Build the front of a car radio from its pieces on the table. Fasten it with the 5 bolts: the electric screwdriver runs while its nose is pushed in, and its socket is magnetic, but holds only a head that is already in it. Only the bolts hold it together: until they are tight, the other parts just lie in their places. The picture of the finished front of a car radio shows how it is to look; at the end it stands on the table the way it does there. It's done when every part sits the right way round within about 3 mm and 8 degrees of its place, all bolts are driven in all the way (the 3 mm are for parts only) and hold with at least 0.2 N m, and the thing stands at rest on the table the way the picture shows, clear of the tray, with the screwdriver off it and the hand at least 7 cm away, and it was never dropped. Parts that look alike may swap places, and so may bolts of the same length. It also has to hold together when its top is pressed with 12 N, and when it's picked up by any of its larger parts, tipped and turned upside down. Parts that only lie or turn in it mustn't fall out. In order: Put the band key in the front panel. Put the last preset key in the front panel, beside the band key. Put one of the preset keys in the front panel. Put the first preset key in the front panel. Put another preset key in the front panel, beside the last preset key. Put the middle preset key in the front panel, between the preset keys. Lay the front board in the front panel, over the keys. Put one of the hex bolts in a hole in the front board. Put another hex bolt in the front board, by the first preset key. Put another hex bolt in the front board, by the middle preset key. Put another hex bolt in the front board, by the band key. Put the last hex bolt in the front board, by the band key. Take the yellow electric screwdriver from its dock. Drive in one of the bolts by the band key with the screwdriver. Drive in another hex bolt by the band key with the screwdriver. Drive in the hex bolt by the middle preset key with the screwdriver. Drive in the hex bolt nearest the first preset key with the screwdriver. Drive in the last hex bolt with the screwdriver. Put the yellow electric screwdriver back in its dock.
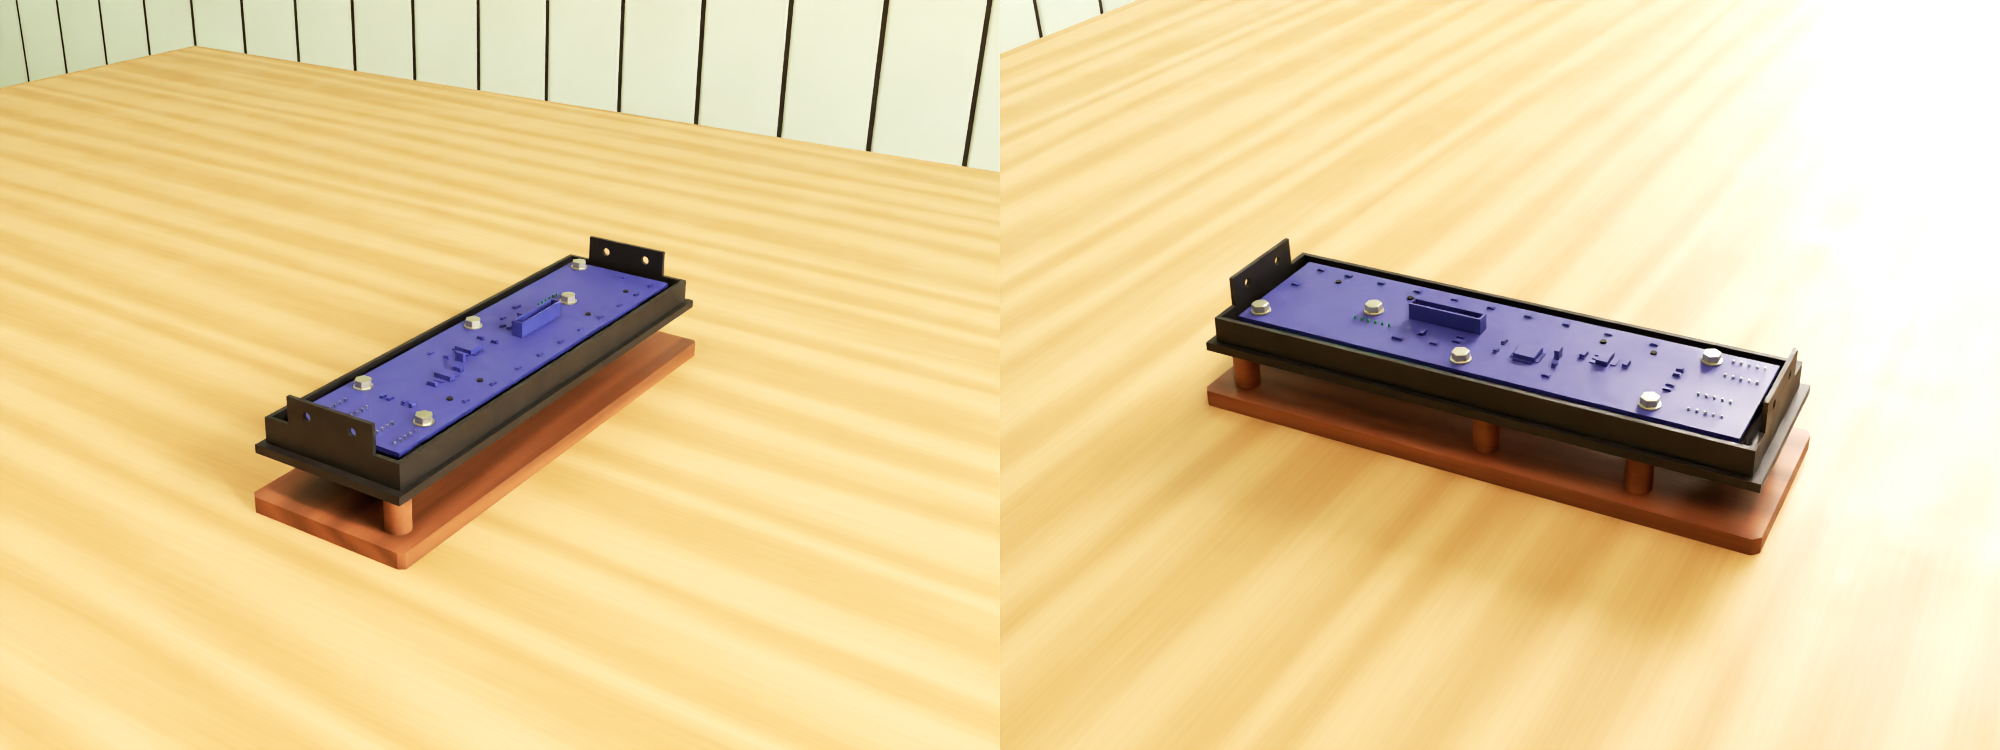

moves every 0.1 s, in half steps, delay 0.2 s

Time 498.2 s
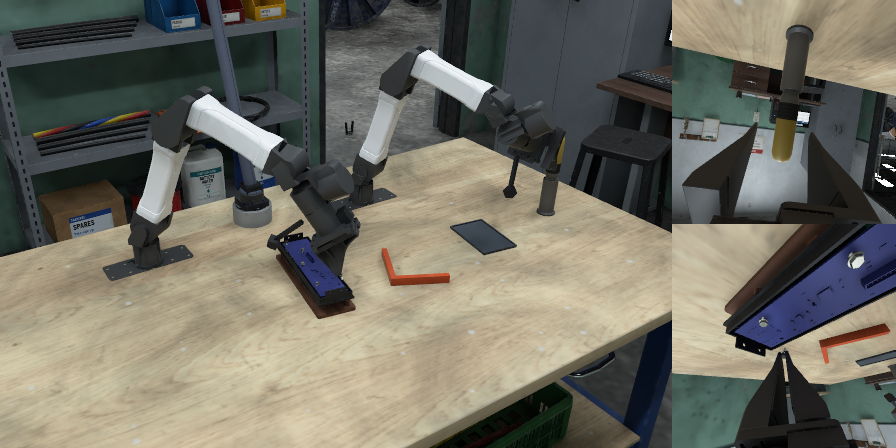C528 R499695558545589497509499600006 L631668657570538561435498576066

hold
L501494503499498497500
hold
hold
hold
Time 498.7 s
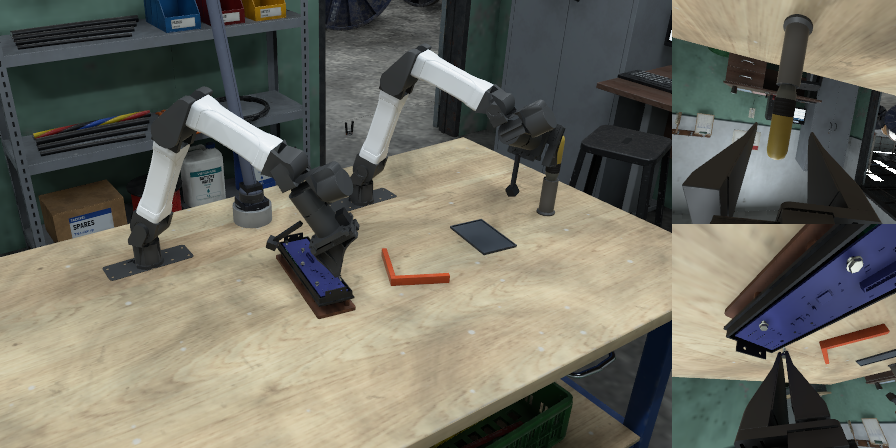C528 R499696558545589498509498600006 L631667658569537562433499575066

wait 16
R500500500497500501500
R498502499493500502500
R498506499493502502500
R499510504494502500500
R500508504496500500500
R499506502
R498500499
